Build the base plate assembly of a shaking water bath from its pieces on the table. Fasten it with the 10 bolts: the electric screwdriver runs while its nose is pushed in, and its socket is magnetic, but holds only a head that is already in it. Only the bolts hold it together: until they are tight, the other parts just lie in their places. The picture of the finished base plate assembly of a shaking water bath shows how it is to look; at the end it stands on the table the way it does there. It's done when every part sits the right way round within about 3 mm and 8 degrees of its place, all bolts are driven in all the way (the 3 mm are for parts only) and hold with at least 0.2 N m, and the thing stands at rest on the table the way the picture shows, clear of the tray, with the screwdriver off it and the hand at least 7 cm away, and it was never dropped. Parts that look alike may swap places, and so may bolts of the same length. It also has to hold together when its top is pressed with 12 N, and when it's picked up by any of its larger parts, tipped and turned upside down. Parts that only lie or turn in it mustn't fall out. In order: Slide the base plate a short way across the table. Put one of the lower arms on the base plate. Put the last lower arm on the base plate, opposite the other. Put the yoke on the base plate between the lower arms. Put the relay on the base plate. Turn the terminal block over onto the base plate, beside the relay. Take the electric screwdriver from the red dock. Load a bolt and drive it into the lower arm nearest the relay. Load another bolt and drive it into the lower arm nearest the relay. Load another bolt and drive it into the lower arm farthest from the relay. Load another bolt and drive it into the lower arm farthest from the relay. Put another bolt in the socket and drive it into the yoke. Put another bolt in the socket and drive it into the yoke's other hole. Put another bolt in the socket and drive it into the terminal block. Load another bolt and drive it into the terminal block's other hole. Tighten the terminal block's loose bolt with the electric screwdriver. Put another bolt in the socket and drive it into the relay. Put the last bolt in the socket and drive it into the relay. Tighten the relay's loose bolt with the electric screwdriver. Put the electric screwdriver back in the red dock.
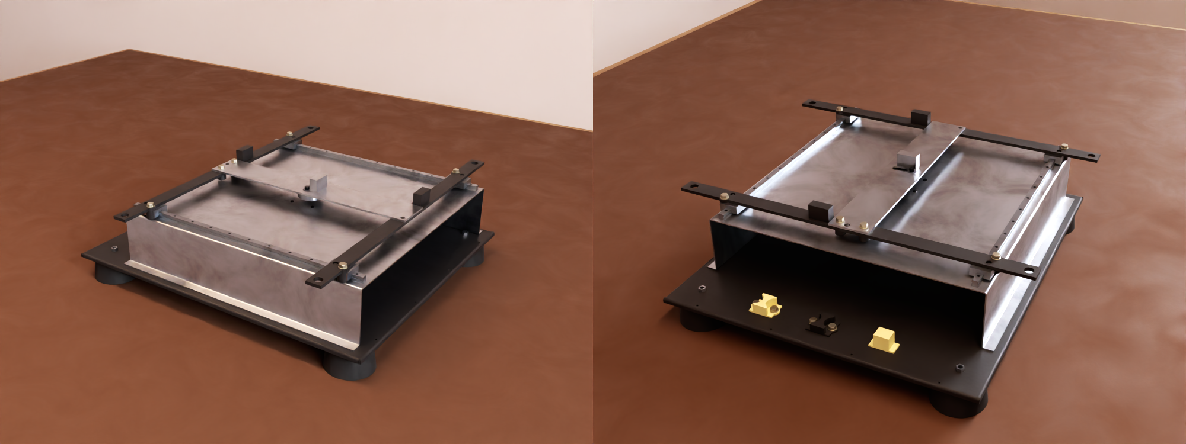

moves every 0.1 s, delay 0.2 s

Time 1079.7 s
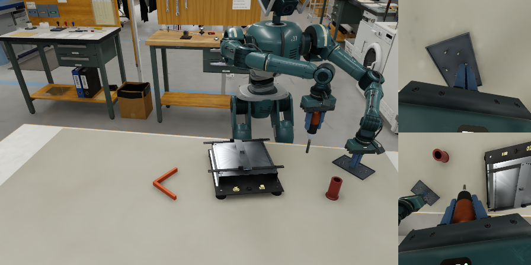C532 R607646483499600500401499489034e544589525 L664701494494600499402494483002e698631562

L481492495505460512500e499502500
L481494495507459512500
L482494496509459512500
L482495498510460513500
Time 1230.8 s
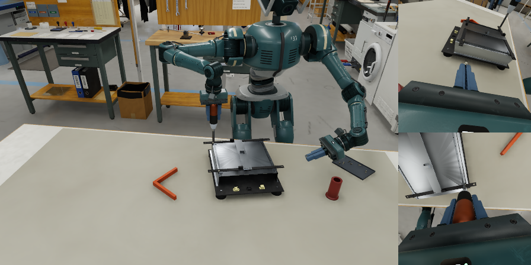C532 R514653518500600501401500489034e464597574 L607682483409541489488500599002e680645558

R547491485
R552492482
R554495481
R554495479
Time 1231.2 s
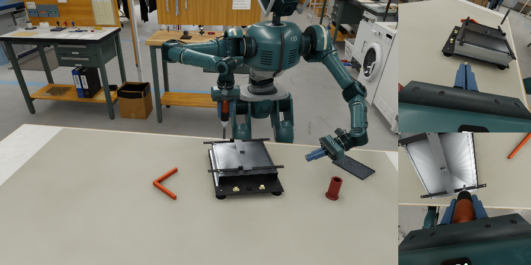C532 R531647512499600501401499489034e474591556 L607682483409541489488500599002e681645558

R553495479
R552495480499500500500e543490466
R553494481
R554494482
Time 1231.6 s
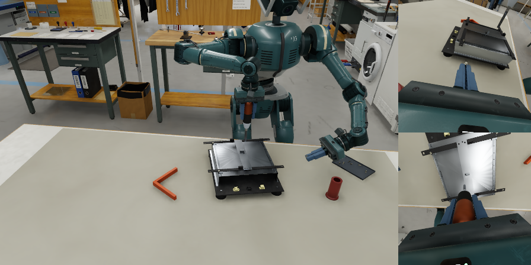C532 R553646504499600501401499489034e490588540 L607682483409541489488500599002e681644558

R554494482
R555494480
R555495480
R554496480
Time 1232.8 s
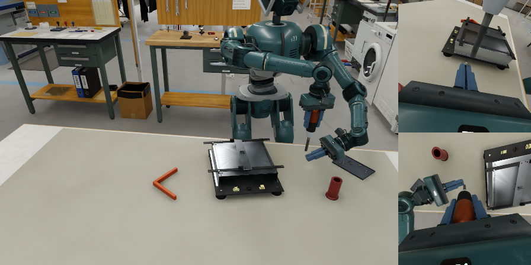C532 R607645484499600501401499489034e543589525 L607682483409541489488500599002e681644558

hold
hold
hold
hold
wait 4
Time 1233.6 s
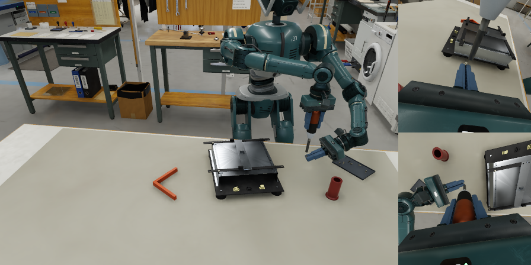C532 R607646484499600500401499489034e543589525 L607682483409541489488500599002e681644558

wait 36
L500499500500500501500
L500497501500500503500
L499496502499500506500
L499495503499500508500
L498494503499500509500
L499493502499500508500
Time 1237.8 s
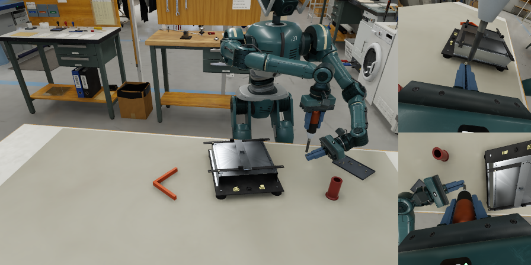C532 R607646484499600500401499489034e543589525 L607681483407536489488500599002e680646559

L499495501499500506500
L500496499
L499497499500500501500
L500497500
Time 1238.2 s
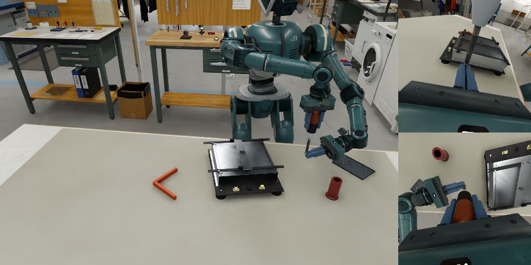C532 R607646484499600500401499489034e543589525 L606678484404526489488500599002e679648560

L501498502500500501500
L501498502
L499498501
L499498499
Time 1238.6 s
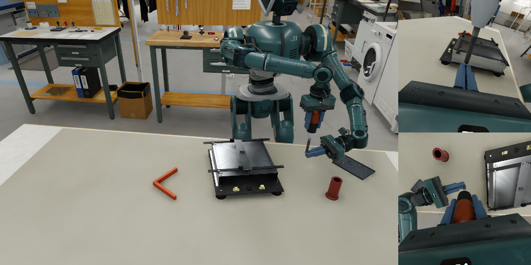C532 R607645484500600500401500489034e543589525 L606678484404525489488499599002e680648561

R500500500 L500497499
L501496499
R500500501500506500500 L501496500
R499501502500520500500 L500497500500500502500
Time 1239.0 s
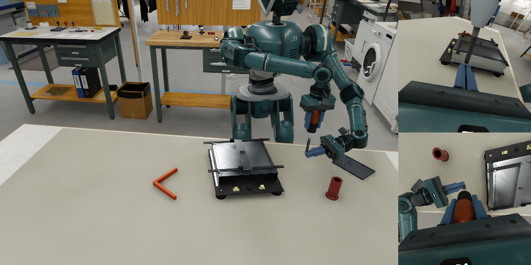C532 R607645484499600500401499489034e543589525 L606678484404526489488499599002e680648560

R499501502501533500500 L499498500499500503500
R499501501502538500500 L499499500499500505500
R500501501501539501500 L500499500499500506500
R500501501501539501500 L500499500500499507500
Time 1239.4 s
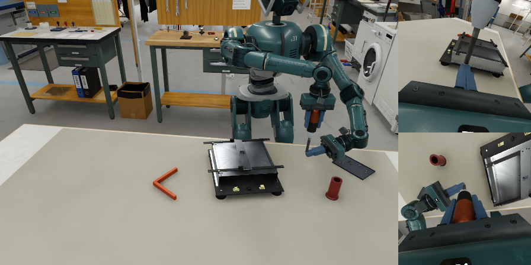C532 R607645484500600500401500514034e542589525 L606677484404524489488499599000e679648560

R500500501501539500500e502495501 L499499500499499508500
R501499500500538499500 L498500500499500508500
R501499500500525499500 L498500500499500506500
R501499501500496499500
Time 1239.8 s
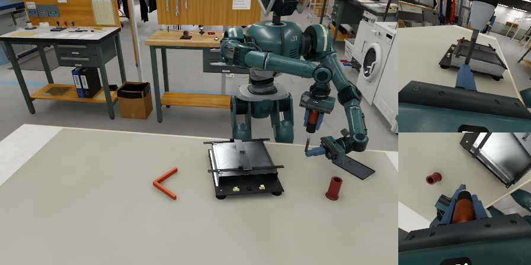C532 R606645484499600501429499570034e543587525 L606677484402513488488500599000e676651561

R500499500500493500500 L500500500500500498500
hold
hold
hold
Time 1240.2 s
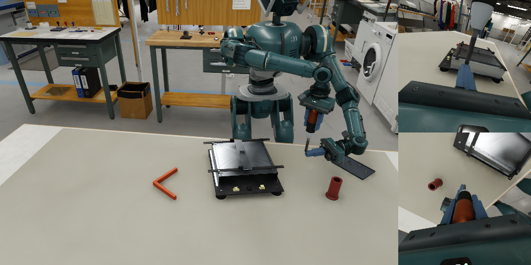C532 R606645484498600501434498575034e544587525 L606677484401511488488500599000e676651561

hold
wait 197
L501501501
L501501501500500500514
L501501500500500500509
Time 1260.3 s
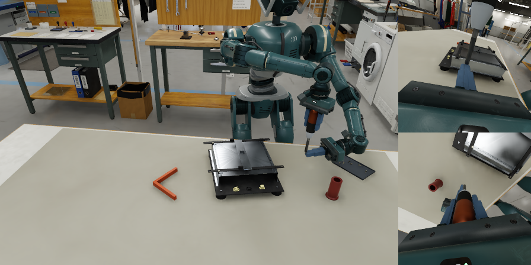C532 R606645484499600501434498575034e543587525 L606677484401512488488500599000e676651561

L500500500
hold
hold
R500498501 L502501500
R500496501 L506501501
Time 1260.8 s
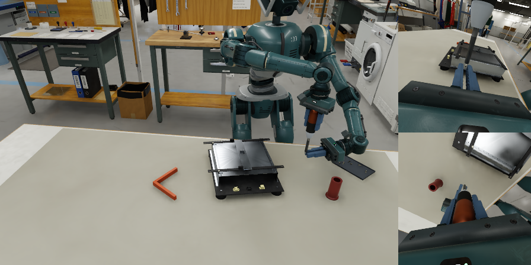C532 R606645484499600501434498575034e543587525 L606677484401511488488500599008e676651561

R499493503500499500500 L512502501498500498500
R495491506500497500500 L519503502494500496500
R488492513500493500500 L526505501486500491500
R481494521500488500500 L532506501479501486500
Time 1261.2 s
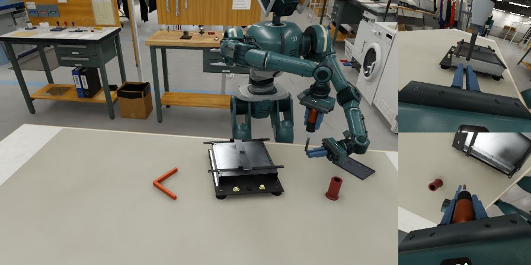C532 R606644485499600501434498575034e542586526 L610678484402513488488502599008e678651562

R474497530500482499500 L535507500473503481500
R468500536501476499500 L536509501469505478500
R465501539501472500500 L535508501467507476500
R465502540501470500500 L534507502468509476500e526488512
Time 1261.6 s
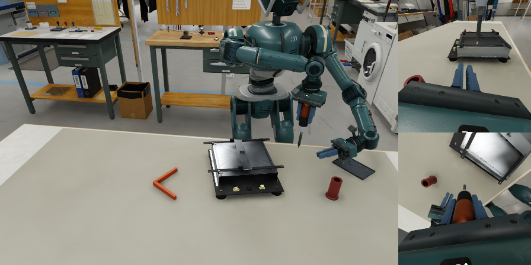C532 R599642492499600500423499563034e531583526 L621680484405526484492529595008e685650565

R465504541501469500500 L532507502470511475500
R464506541501470500500 L530508502471513474500
R466508539501473500500 L529508501472515473500
R470510534500477500500 L530508501474516473500
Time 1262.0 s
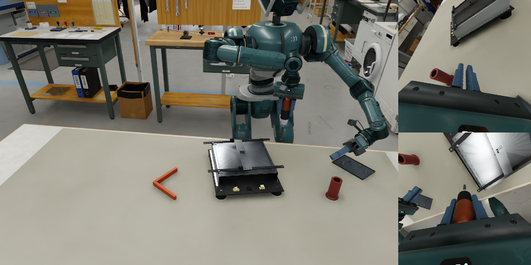C532 R583644511500600501402499521034e507584531 L637684485418552477525570567008e698644571

R478511526500483500500 L530508502476518473500
R485511519501489500500 L530508502478520472500
R492510510501494500500 L530508501480522472500
R497507504 L531508501481523472500
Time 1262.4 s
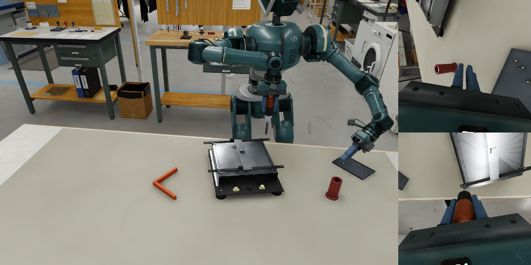C532 R572648524500600500400500492034e496587536 L649688486436571472565570528008e704639574

R499503501 L533510502483524471500e510486502
L534511502486525471500
L535514503489525472500
L534516503491523475500
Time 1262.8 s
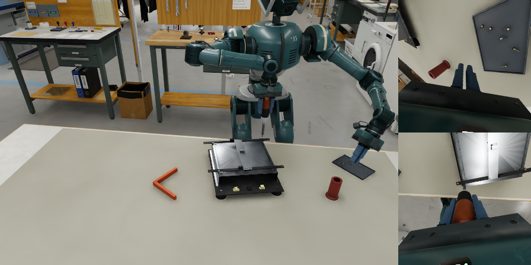C532 R570651526500600501401500489034e495588537 L663691486458585469591539486008e708634574

L527518503494518480500
L518518502496512486500
L510514501498507492500
L504509500
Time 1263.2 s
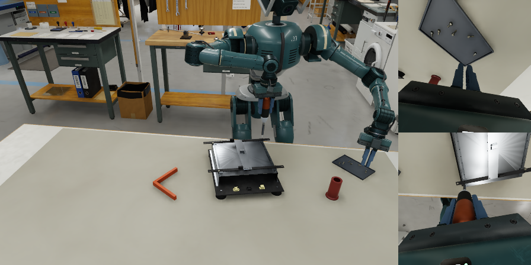C532 R570651526500600501401500489034e495588537 L674697487476592468590509458008e709633575

L501504499
hold
hold
hold
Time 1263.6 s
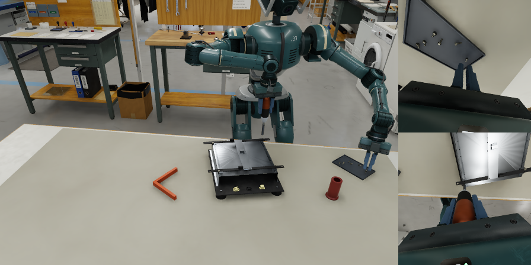C532 R570651526500600501401500489034e495588537 L677701487481593468588501452008e708634575

hold
hold
hold
hold
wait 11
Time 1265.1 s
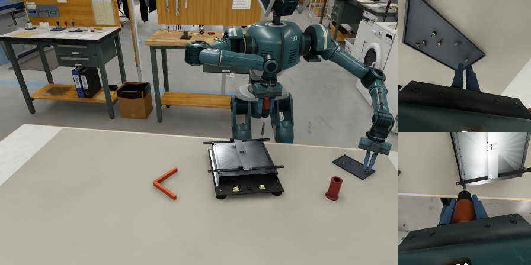C532 R570651526500600501401500489034e495588537 L677701487481593468588501452008e708634575

hold
hold
hold
hold
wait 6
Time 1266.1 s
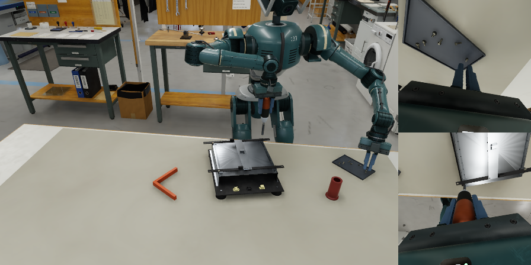C532 R570651526500600501401500489034e495588537 L677701487481593468588501452008e708634575

hold
hold
hold
hold
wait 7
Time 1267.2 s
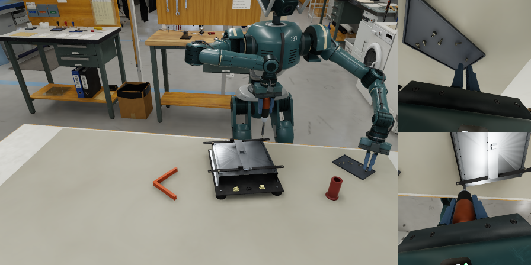C532 R570651526500600501401500489034e495588537 L677701487481593468588501452008e708634575

hold
hold
hold
hold
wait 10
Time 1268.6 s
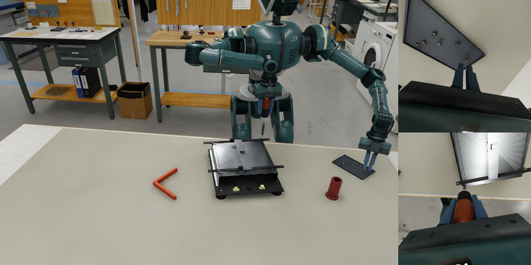C532 R570651526500600501401500489034e495588537 L677701487481593468588501452008e708634575

hold
hold
hold
hold
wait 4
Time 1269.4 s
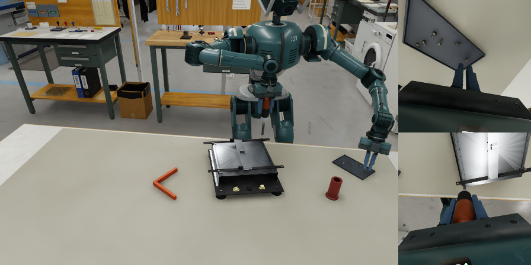C532 R570651526500600501401500489034e495588537 L677701487481593468588501452008e708634575

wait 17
R501500500 L500501500
R501502499 L500502499
R502504499 L500504498
R501505498 L500506498
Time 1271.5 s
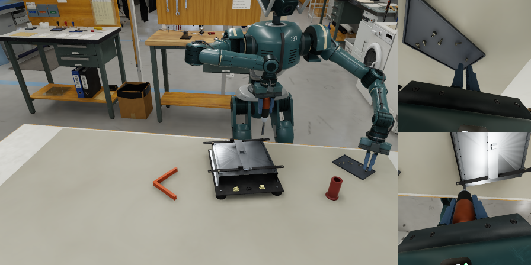C532 R571651526500600501401500489034e496588536 L677701487481593468588501452008e708634575

R500505499 L500507499
R500503499 L500507500
R500502500 L501505500
R500501500 L500504499
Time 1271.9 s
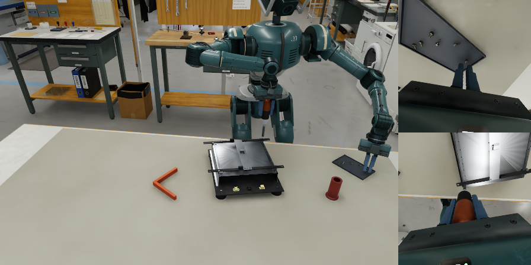C532 R571654525500600501401500489034e496589536 L677704486481593468588502452008e707635574

R500501500
hold
R500502500 L500500500500500500492
hold
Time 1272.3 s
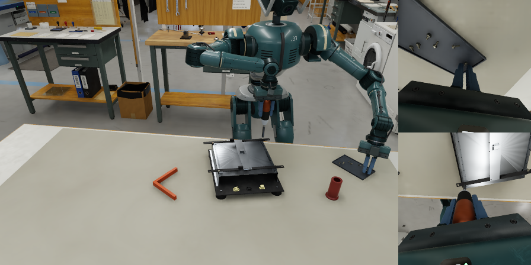C532 R571654525500600501401500489034e496589536 L677705486481593468588502452008e706636574

hold
hold
hold
hold
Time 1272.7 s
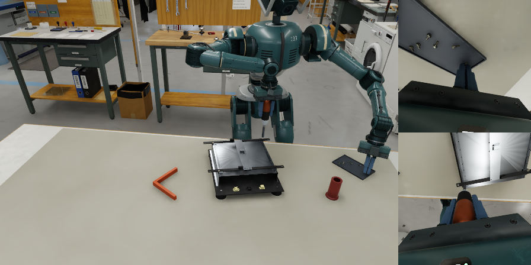C532 R571654525500600501401500489034e496590536 L677705486481593468588502452002e706636574

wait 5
R499499501
R499498501
R499498501
hold
